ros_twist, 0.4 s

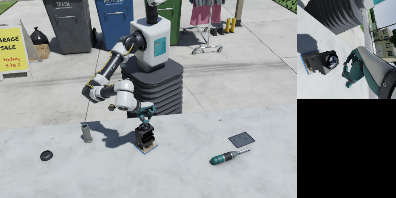R 414 -321 938, 34 24 -91, -57 82 1, 4, tips 17 33 107, 18 59 108, 6 45 65, -10 42 58, -21 41 53. Base. Camera 1217 -833 1750, -69 44 -58, 57 82 -6

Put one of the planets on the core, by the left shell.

twist: {linear: {x: -0.010, y: -0.003, z: -0.022}, angular: {x: 0.01, y: -0.01, z: 0.00}}
gripper: {position: 0.000}
thumb: {thumb_x: 0.000, thumb_y: 0.000, thumb_z: 0.000}
index: {index_x: 0.000, index_y: 0.000, index_z: 0.000}
middle: {middle_x: 0.000, middle_y: 0.000, middle_z: 0.000}
ring: {ring_x: 0.000, ring_y: 0.000, ring_z: 0.000}
little: {little_x: 0.000, little_y: 0.000, little_z: 0.000}
cmd_vel: {linear: {x: 0.000, y: 0.000}, angular: {z: 0.000}}
